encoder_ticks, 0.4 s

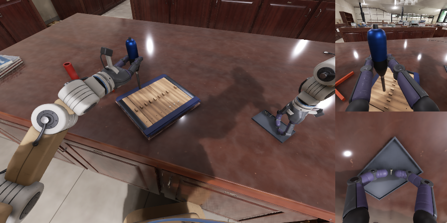R joints 97 59 -123 71 -62 11 -54, 390 -531 2, 0 1 -100, -93 36 0, 15, tips 0 -16 130, 0 15 130. L joints 36 12 -31 103 -21 -34 131, 574 19 265, 78 -62 -9, -61 -79 5, 26, tips 0 -5 151, 0 -47 156. Torso joints 442. Base. Head -8 50. Camera 104 -13 546, 63 -9 -77, -14 -99 0
3146,2718,650,2858,1338,2178,1430,15,0,-16,130,0,15,130,2459,2184,1698,3224,1805,1658,3536,26,0,-5,151,0,-47,156,442,0,0,2048,1958,2618

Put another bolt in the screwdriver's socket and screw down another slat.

3139,2716,650,2853,1344,2178,1429,14,0,-15,130,0,16,130,2460,2183,1698,3224,1805,1658,3535,11,1,-61,100,-1,30,137,442,0,0,2048,1958,2618
